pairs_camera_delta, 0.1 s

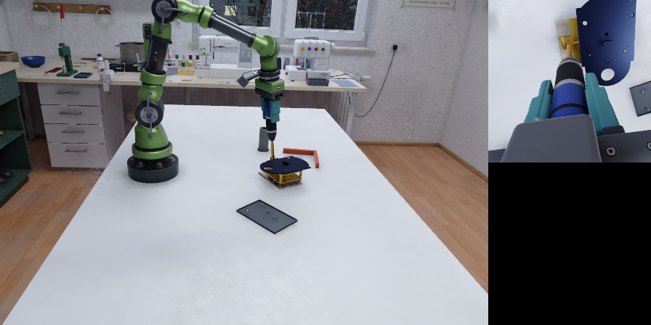R 87 -148 1227, 8 88 47, 53 36 -77, 35. Camera 571, 4 -91 -41

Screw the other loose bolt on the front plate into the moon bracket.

position x=+14 y=-8 z=+4 rotation rx=-2.5 ry=-1.9 rz=+3.9 grip=-35
